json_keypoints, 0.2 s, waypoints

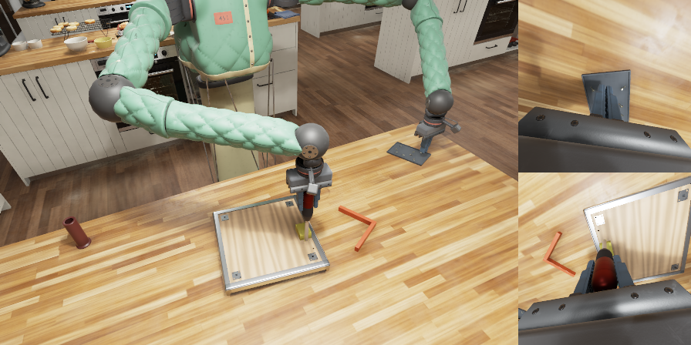R 844 -44 189, 0 0 -100, -17 -98 0, 32. L 641 595 45, 0 0 -100, 10 -100 0, 2. Base. Camera 1390 -357 821, -74 24 -63, 36 93 -7
{"right": {"points": [843.5, -43.9, 309.0, 848.1, -18.2, 189.0, 839.0, -69.7, 189.0]}, "left": {"points": [641.5, 594.7, 165.0, 642.3, 583.8, 45.0, 640.3, 605.3, 45.0]}, "base": [0.0, 0.0, 0.000]}

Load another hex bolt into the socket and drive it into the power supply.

{"right": {"points": [843.1, -44.1, 304.4, 844.7, -33.8, 184.4, 841.2, -53.8, 184.4]}, "left": {"points": [641.2, 594.5, 165.1, 642.2, 584.5, 45.1, 640.3, 604.4, 45.1]}}
